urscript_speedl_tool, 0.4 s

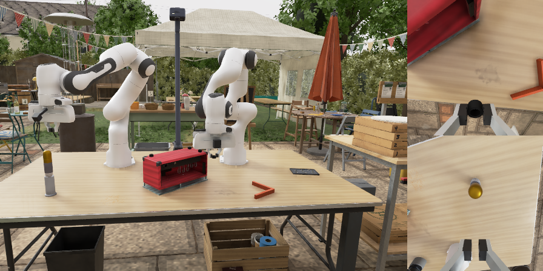R -671 231 1238, 0 100 0, -99 0 10, 9. L 56 345 1277, 0 100 0, 97 0 26, 20. Camera 1281, 0 19 98, 100 -2 0

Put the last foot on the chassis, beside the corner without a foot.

speedl(in_tool([0.000, 0.000, 0.000, 0.00, 0.00, 0.00]), a=5) # right
rq_move(224) # right
speedl(in_tool([0.022, -0.223, -0.042, 0.00, 0.00, 1.13]), a=5) # left
rq_move(201) # left
